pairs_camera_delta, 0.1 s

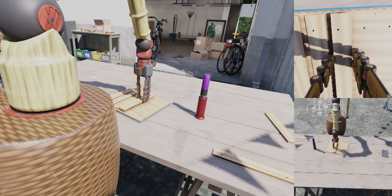R -25 -11 984, -4 91 41, 78 28 -56, 37. Base. Camera 437, 4 -91 -41

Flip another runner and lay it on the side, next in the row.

position x=+1 y=+2 z=+0 rotation rx=-0.1 ry=-0.4 rz=-0.2 grip=-6
